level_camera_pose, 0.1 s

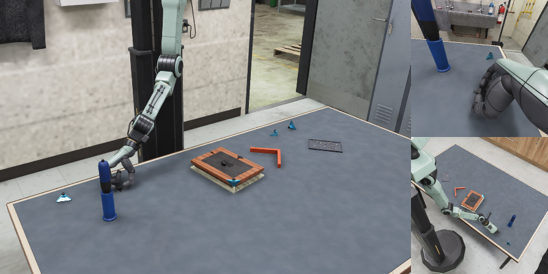R -316 832 1237, 15 87 -47, -95 0 -31, 12, tips 22 34 129, 23 78 131, 8 52 89, -13 49 80. Base. Camera 836, 0 44 90, 100 -1 0
R421708559515587453405500469012t500500500i500500500m500500500r500500500 B500500500

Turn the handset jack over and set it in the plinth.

R421709559515587454405500469012i500499500
